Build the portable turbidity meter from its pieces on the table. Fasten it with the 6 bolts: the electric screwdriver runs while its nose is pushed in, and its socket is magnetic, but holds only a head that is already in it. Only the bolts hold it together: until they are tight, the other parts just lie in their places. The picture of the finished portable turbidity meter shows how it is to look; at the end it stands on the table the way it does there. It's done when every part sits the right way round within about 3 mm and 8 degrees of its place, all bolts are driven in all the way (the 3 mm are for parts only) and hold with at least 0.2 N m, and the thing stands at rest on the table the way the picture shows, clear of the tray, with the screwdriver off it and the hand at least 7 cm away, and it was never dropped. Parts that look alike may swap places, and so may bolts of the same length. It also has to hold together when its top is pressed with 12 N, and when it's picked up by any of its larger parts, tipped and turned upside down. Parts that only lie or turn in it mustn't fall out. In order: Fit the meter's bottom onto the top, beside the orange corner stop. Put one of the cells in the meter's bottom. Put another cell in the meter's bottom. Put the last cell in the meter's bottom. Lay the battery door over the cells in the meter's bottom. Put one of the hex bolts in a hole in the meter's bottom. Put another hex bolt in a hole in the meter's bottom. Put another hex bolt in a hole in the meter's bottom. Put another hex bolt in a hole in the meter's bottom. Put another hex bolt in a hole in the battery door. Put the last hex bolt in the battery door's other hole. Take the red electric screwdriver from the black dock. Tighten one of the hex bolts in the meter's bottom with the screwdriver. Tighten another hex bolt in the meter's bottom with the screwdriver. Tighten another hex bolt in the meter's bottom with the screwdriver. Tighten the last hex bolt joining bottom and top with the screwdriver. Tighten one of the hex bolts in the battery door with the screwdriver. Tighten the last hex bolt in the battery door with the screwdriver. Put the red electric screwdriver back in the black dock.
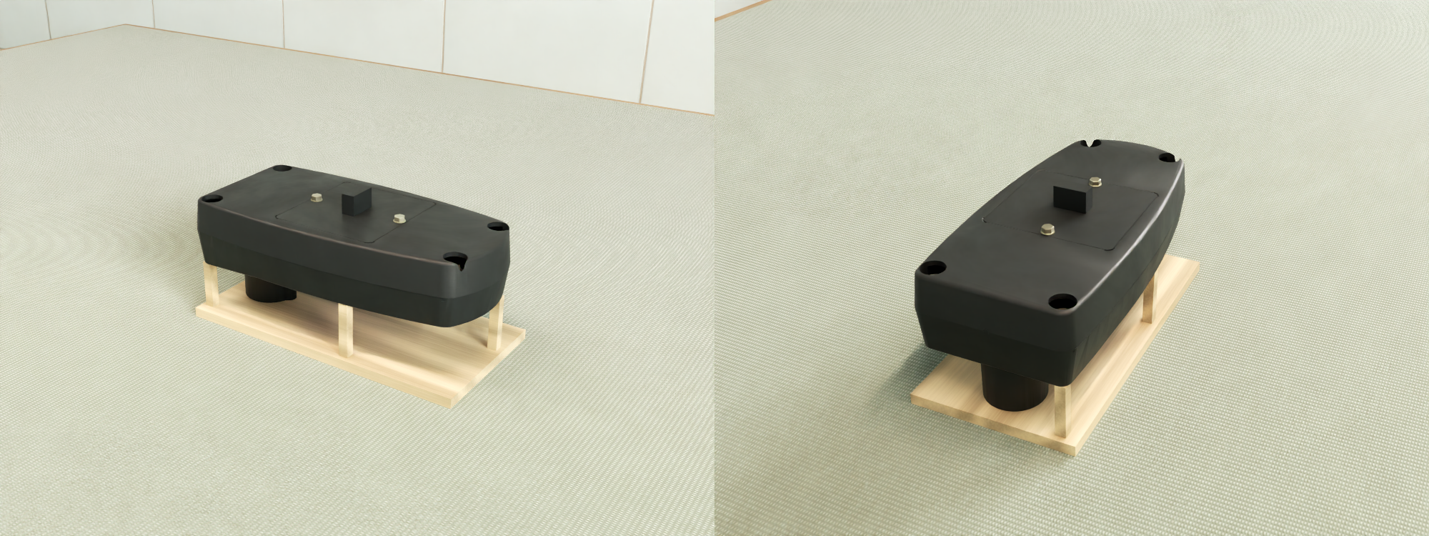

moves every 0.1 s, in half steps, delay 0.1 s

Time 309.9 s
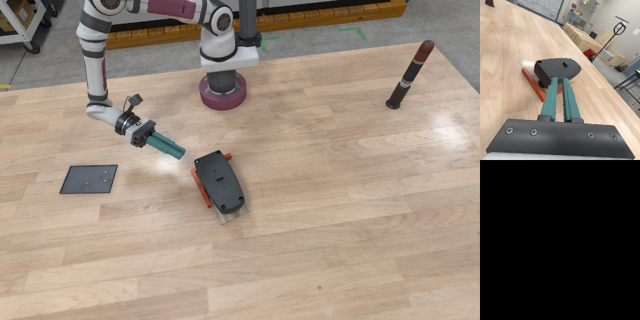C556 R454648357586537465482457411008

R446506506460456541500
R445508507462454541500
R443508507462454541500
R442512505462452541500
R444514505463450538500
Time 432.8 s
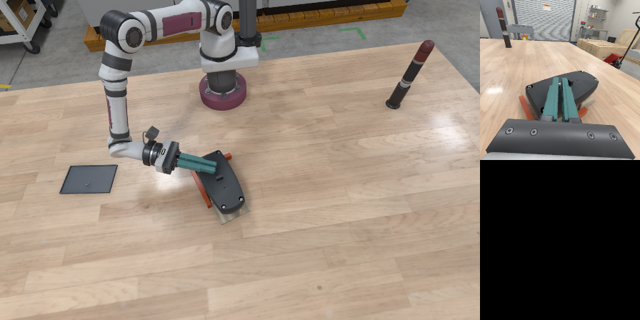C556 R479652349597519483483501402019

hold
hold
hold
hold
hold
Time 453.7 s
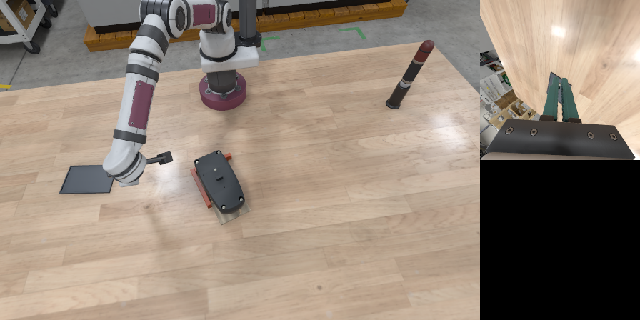C556 R423650347457579544524557421006

R552486495538440494500
R549486494539440496500
R549486494541440495500
R548486492541442495500
R549488494542444497500
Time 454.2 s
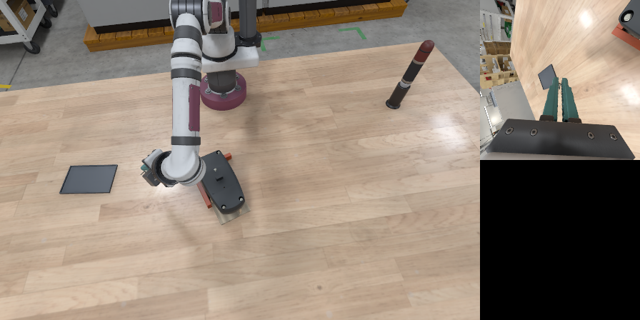C556 R436646345436566539559575469006

R551490493542444499500
R553490492545444500500
R552490490546444502500
R552490490547446505500
R553490488548448507500
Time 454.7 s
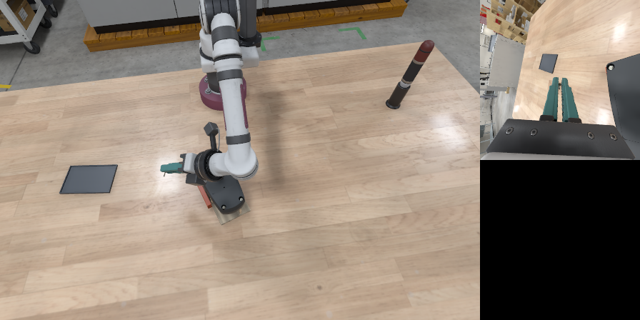C556 R449643343419553525558575531006

R553488488548448507500
R553490488549448509500
R555492487550448513500
R555496487549450515500
R555500487550452517500
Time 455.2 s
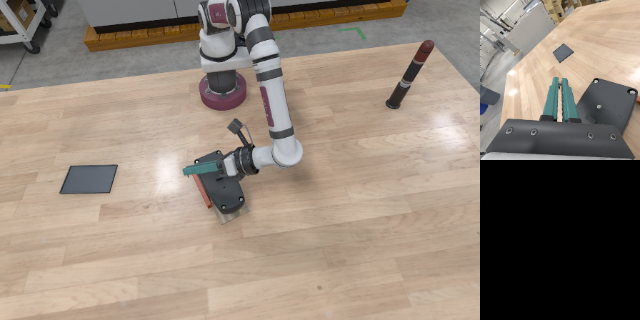C556 R464641340407537504524553581006

R555502487548452520500
R557504486549454522500
R555510487545456523500
R549520487538462522500
R537526490530472516500
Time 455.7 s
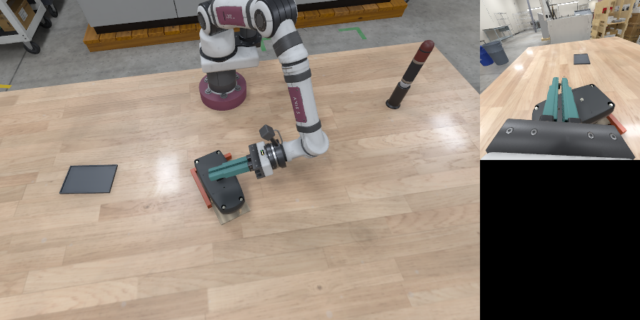C556 R478642336405522477480514597006

R521524494519484510500
R510518498508492505500
R504510499503496501500
hold
hold
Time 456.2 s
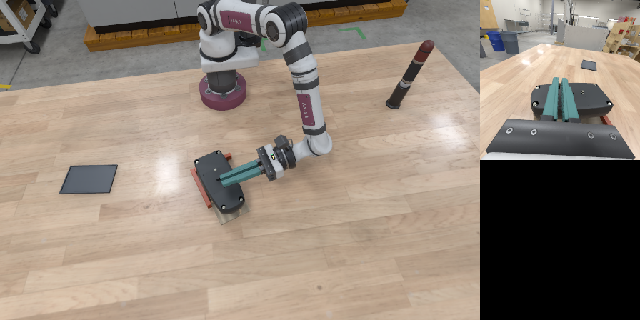C556 R483647335407519469468500595006

hold
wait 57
R500502500
R500508500
R500514500
R500516500
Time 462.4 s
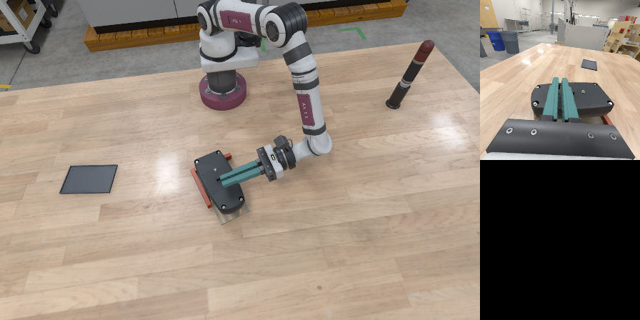C556 R483648335407519469469501595006

R500514500
R500508500
R500504500
hold
R501502502
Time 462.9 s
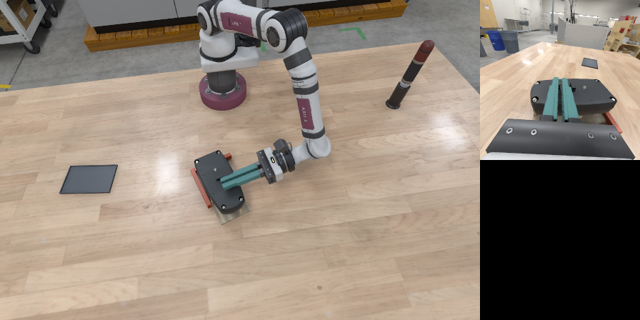C556 R483651335407519469468501595006

hold
R499500503
hold
R498500501
R499502498
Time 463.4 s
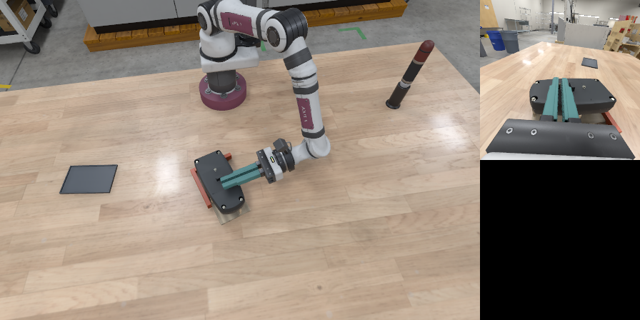C556 R482651335407519469468501595006

R501502497
R501502497
R502502499
R503502501
R501500502
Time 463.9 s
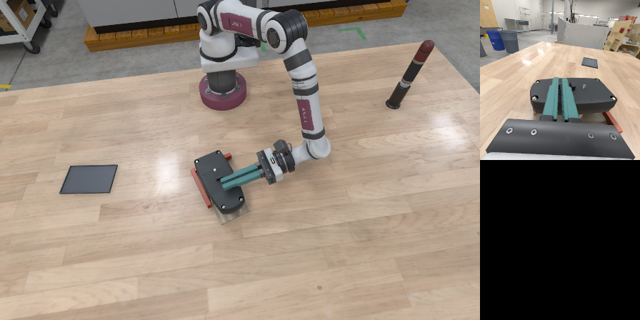C556 R483651335407519469469501595006

R501500502
R498502501
R500504500
hold
hold
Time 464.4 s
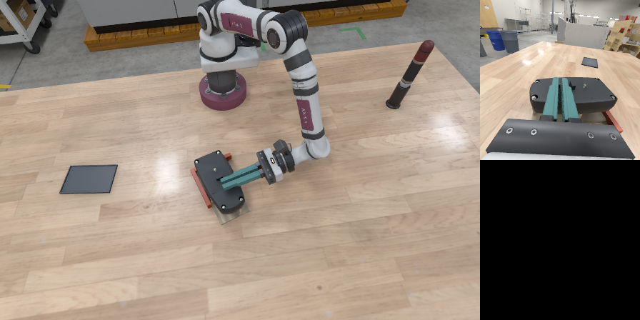C556 R483652335407519469469501595006

hold
hold
hold
hold
hold
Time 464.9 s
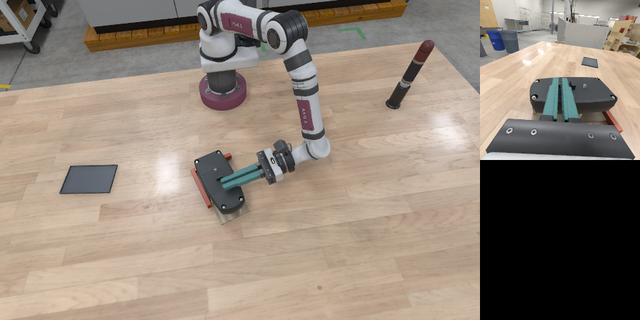C556 R483652335407519469468501595006

hold
hold
hold
hold
hold
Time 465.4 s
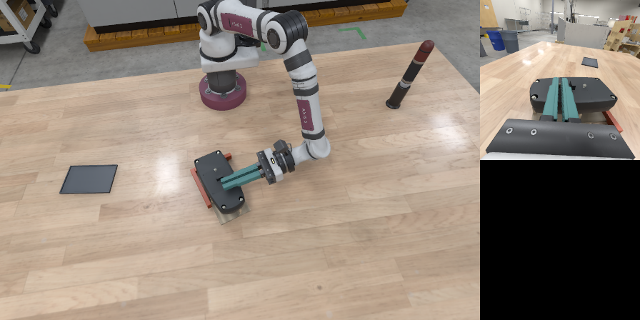C556 R483652335407519469468501595006

hold
hold
hold
hold
hold
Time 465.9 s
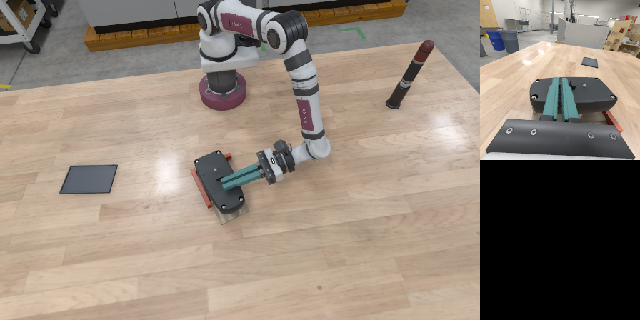C556 R483652335407519469468501595006

hold
hold
R500500500500500500515
R500500500500500500508
hold
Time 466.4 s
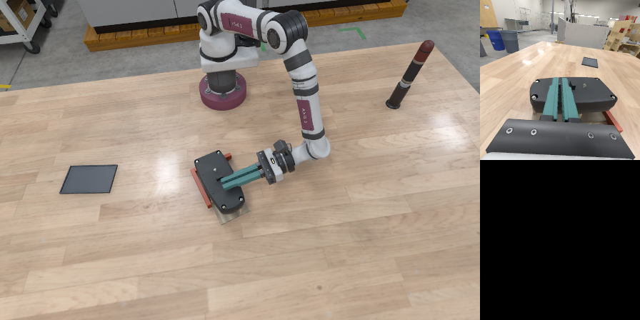C556 R483652335407519469468501595007

hold
hold
hold
hold
hold
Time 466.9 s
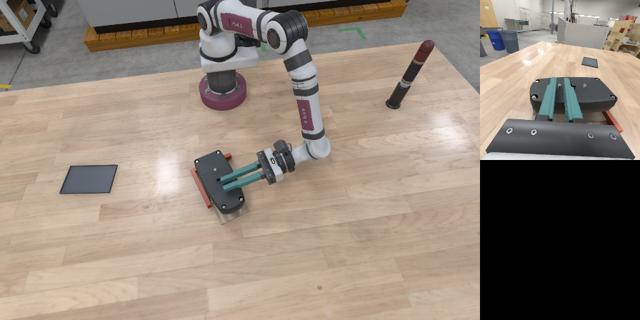C556 R483652335407519469468501595014

hold
hold
hold
hold
hold
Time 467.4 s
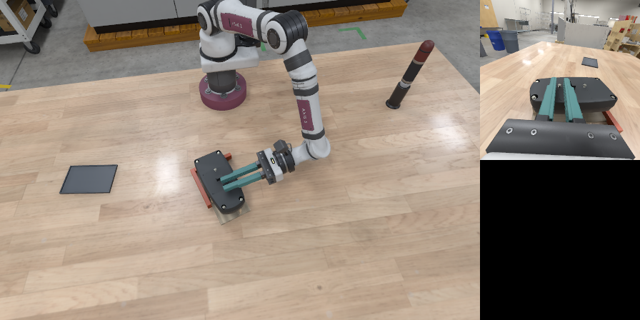C556 R483652335407519469468501595014

hold
hold
hold
hold
hold
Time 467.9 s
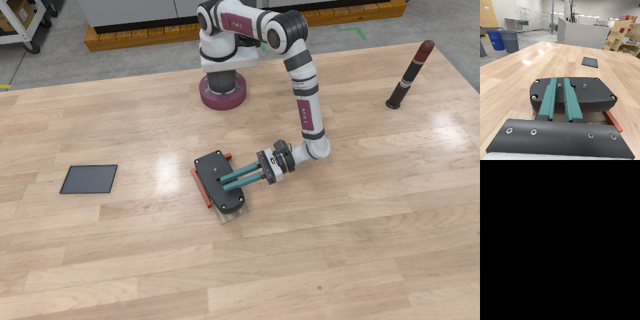C556 R483652335407519469468501595014

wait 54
R500498500
R503488503500498500500
R513476510500494500500
R532464522502488499500
R551458536504482499500
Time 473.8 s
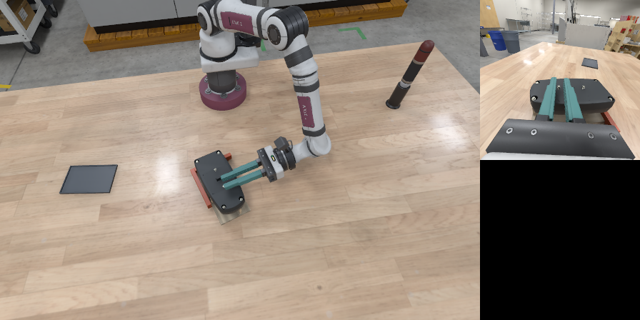C556 R485648337408519466466501594014

R566460549504476499500
R576464558504472499540
R584468562506470498540
R587472563506470498540
R587478565506470498540
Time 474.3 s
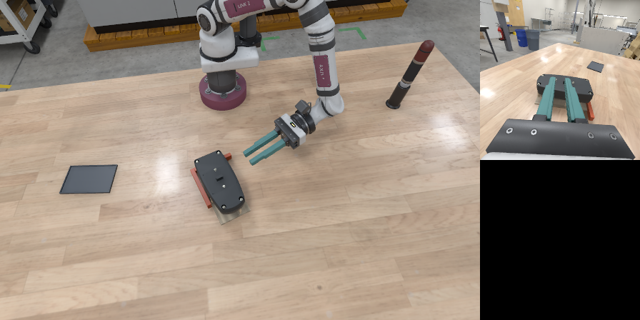C556 R504639350419523445443498582033

R588482567506470498530
R588484567506472498500
R588484567506472498500
R591484568506470498500
R593484569506470498500
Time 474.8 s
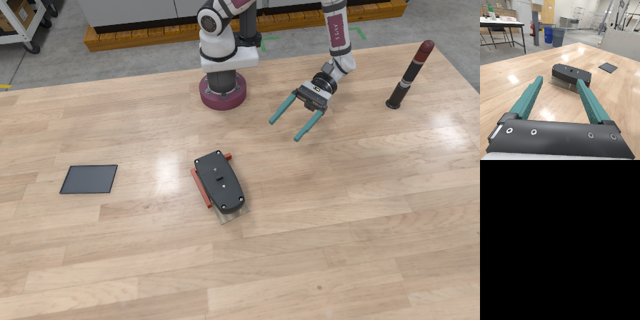C556 R527634368438527426423496564070

R592486571506470498500
R592488571506470498500
R590490570506470498500
R592492571506468498500
R593494573506468498500
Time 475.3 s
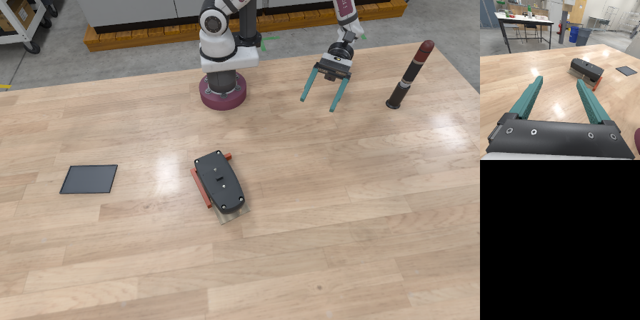C556 R550631386460531414409495540070

R593496573506468498500
R592496571506468498500
R594496571506468498500
R596500570505468496500
R598504569505468496500
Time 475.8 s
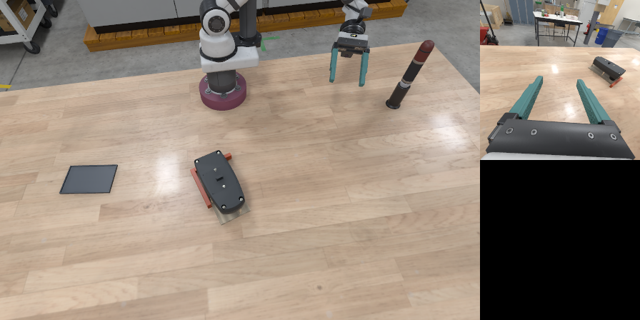C556 R574629406486536408401495513070

R599504571506466498500
R599504571506466498500
R600506570507466497500
R603508567507468497500
R604510563505466496500
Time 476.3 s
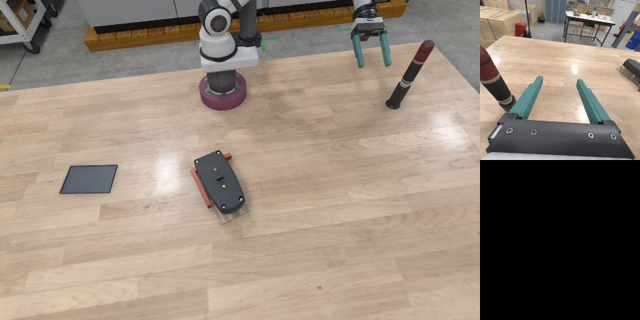C556 R599630424512540409401497485070

R603512554505466496500
R594516538505470496500
R579520521506476498500
R553520503504484499500
R530514495
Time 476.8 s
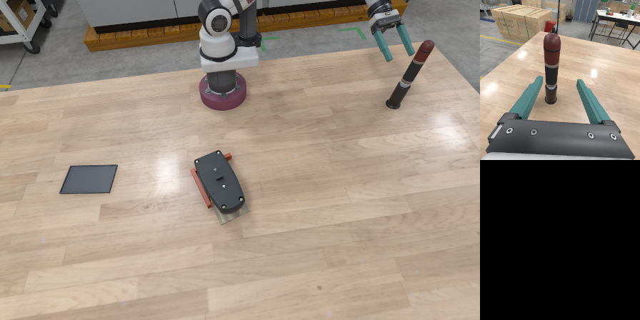C556 R622634434533543416407500463070

R515508494
hold
hold
R500500500500498500500
hold
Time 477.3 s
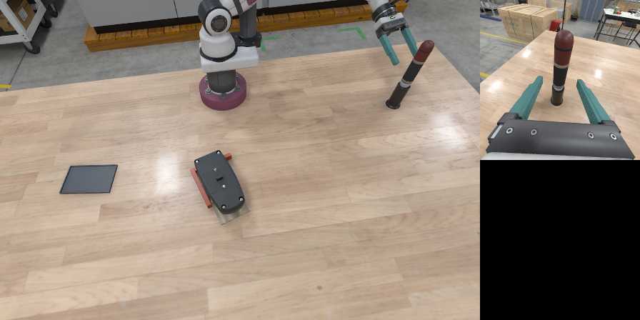C556 R624636433535543417408501461070

hold
hold
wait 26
R502502495
R507506484
R513514472
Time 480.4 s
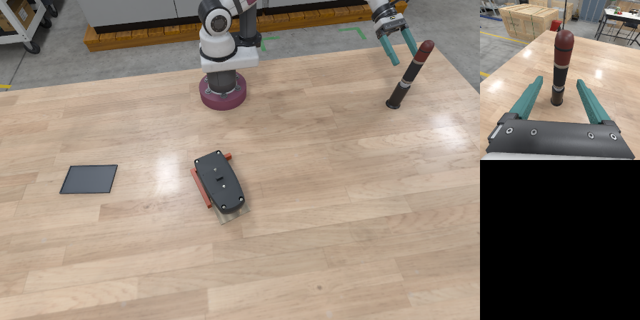C556 R625636432535544417408500461070

R517520461
R518520459
R513518463
R509514473
R506510483
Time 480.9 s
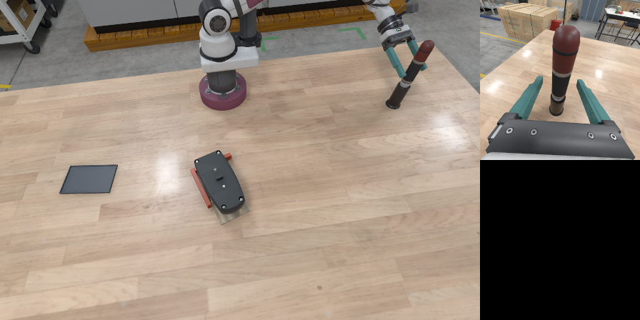C556 R629641423535543417408500461070

hold
hold
R500500500499500498460
R500500500499500498460
R500500500500500500460
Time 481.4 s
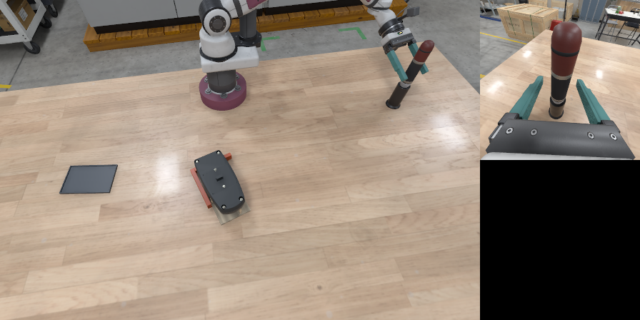C556 R629642422536543417408501461054

R500500500500500500460
R500500500500500500460
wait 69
R500500500
R500490500
R499476498
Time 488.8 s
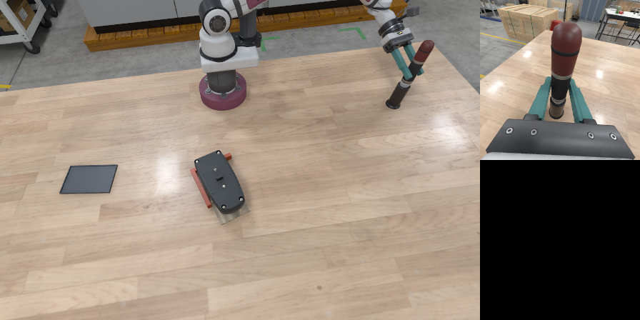C556 R629641422536543417408501461034

R500454500
R501436502
R501424502
R501420497500502500500
R497424482500508500500
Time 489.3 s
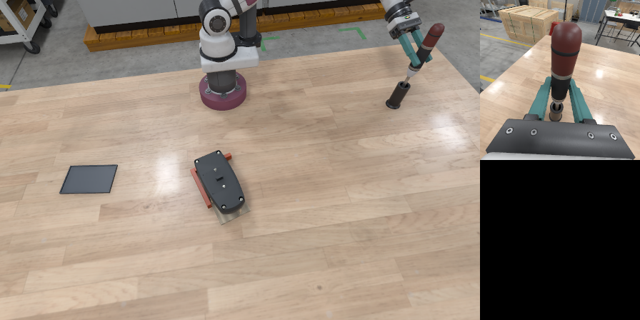C556 R629625421535544417408501461034

R492430462500514500500
R477442440497522499500
R459452424497528499500
R439462416497532499500
R421468417500534500500
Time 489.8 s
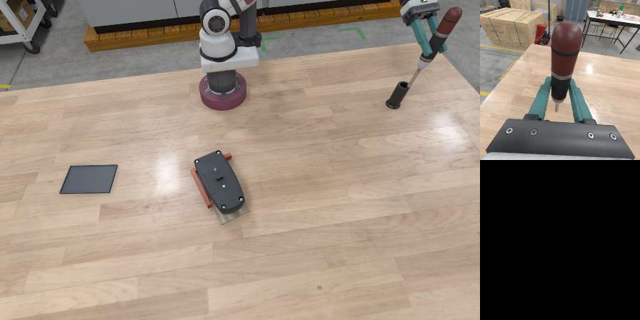C556 R621611406518543412402501480034

R408478424498536501500
R402484431498536501500
R398488437498536501500
R394490443500536500500
R390492449501536502500
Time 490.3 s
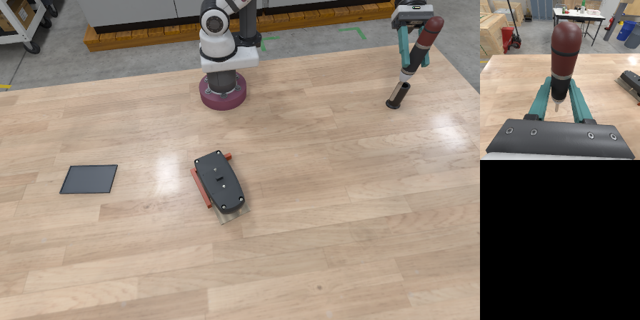C556 R596607387491543410401501510034

R389494451499536503500
R388496454498536501500
R387496458498536501500
R386496461500536500500
R385496463501536502500
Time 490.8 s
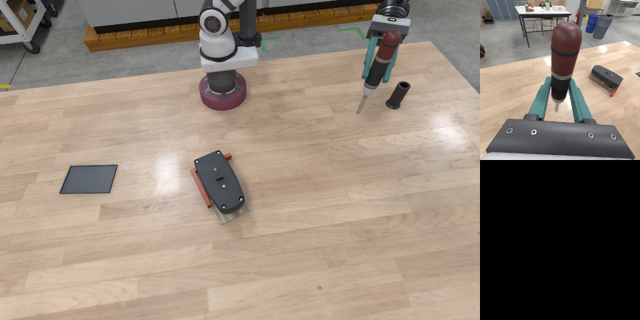C556 R567606375465543417408501540034

R384498466501536502500
R383500469498536501500
R385502470498536501500
R386504472499536503500
R385504474501536502500
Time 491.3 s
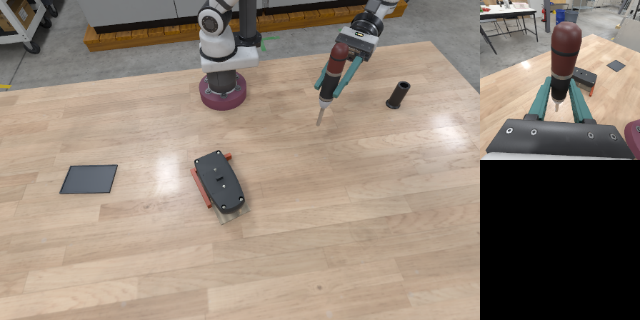C556 R537607366441543432425501566034

R385504476500534500500
R387506480498534501500
R386508484499534503500
R386514489499536503500
R386518493500536500500
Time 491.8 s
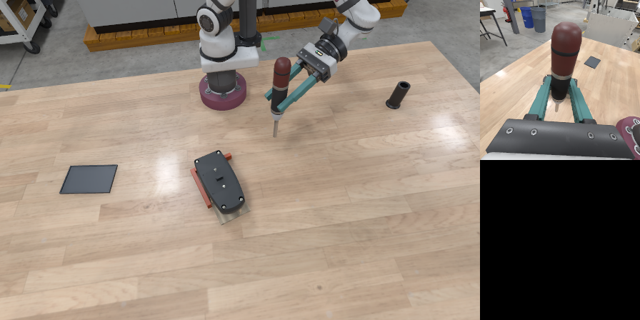C556 R507609361423543453448501586034

R386520499500534500500
R386520504499534503500
R394522509499532503500
R406524511501528502500
R430522512500522500500
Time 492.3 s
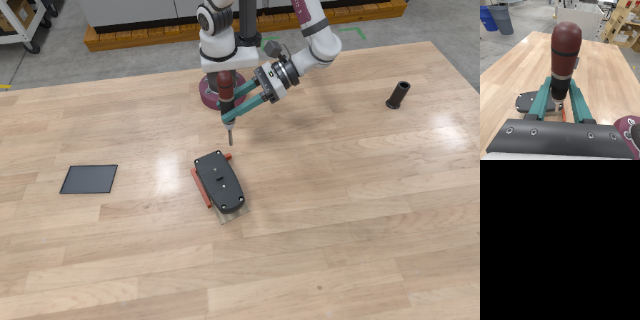C556 R479615361413543477475501597034

R454516509500514500500
R477508507
R491504504501502502500
hold
hold
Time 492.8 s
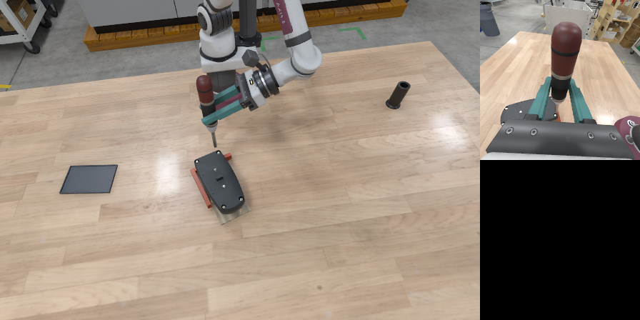C556 R473617363411543483481500598034

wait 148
R503506501
R506520500
R508530499
R506528500499500498500
R504520500
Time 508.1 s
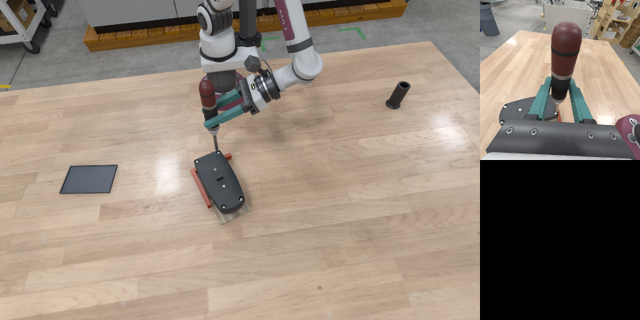C556 R474622363411543483481501598034

R502510499
hold
R501500502
hold
R498500501
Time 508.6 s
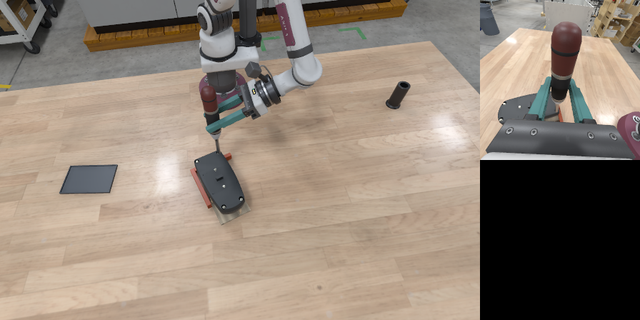C556 R474624363412543483481501598034

R497502499
R499502498
hold
R500504500
R500506500
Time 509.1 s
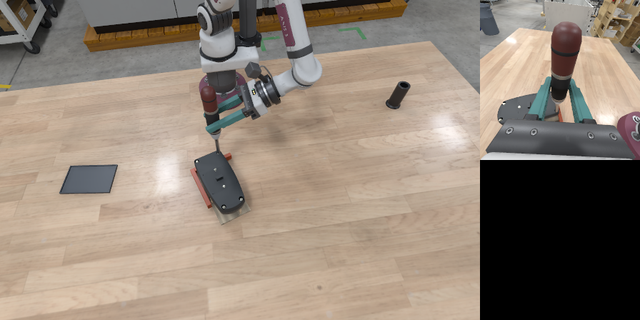C556 R474624363412543483481501598034

R500508500
R500510500
R500510500
R500508500
R498508501500500500500
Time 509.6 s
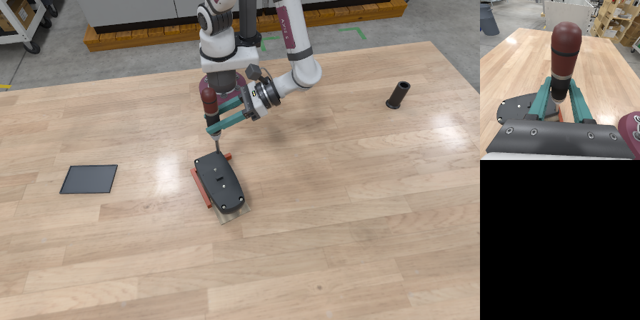C556 R474625363411543483481501598034

hold
hold
hold
hold
R499506498
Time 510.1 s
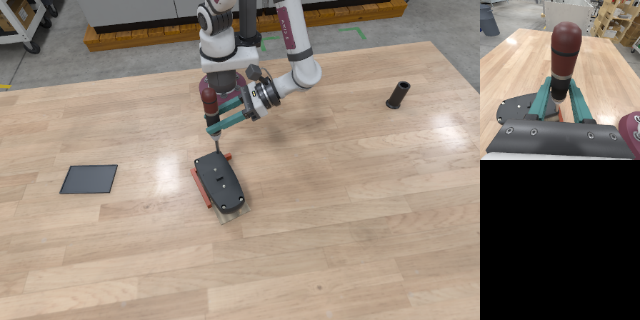C556 R474626363411543483481501598034

hold
hold
R498506501
R498508501
R498510501
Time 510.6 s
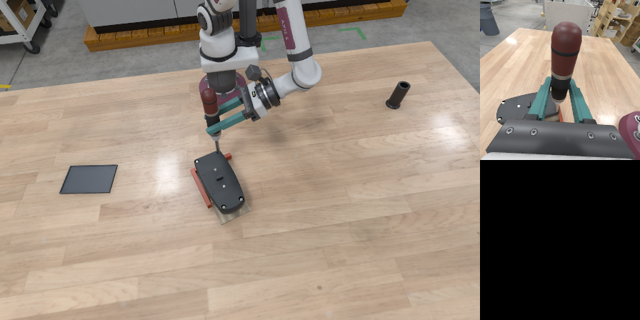C556 R474626363411543482481501598034

R497510499
R498508501
R498510501
hold
R497512499
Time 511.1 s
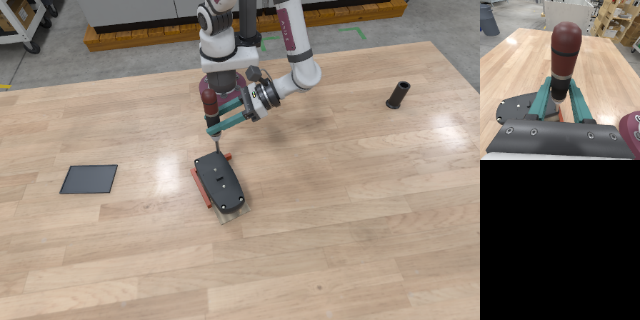C556 R474626363411543482481501598034

R497514499
hold
R498514501
hold
R497514499
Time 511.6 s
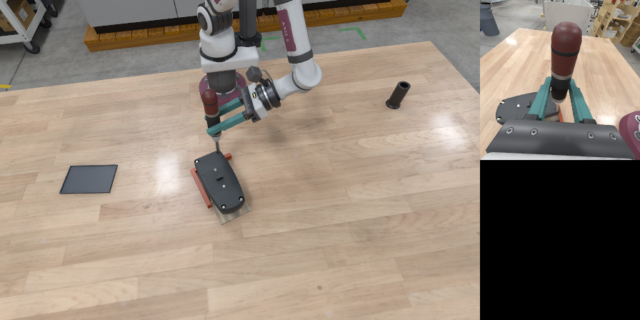C556 R474627363411542483481501598034

hold
hold
hold
hold
hold
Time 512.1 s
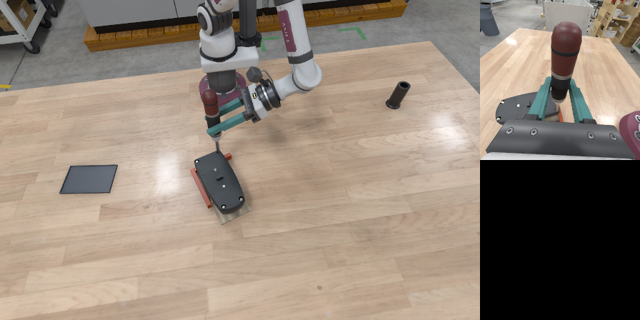C556 R474627363411542483481501598034

hold
hold
hold
hold
R498508501
